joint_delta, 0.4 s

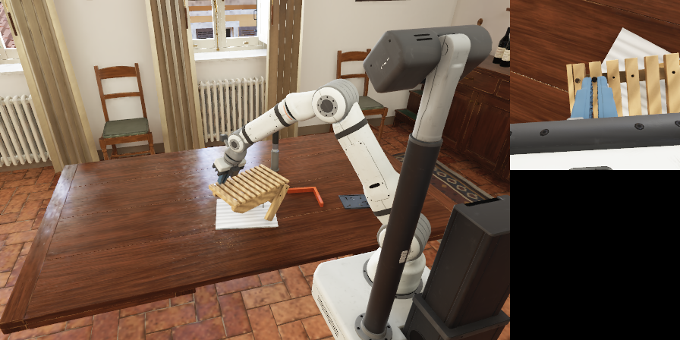R joints -38 31 97 -3 25 19, 583 400 190, 38 26 -89, 39 -92 -11, 6. Torso joints 455. Base. Camera -505 575 874, 83 -23 -50, -27 -96 0

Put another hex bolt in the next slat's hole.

R500502500500498500495
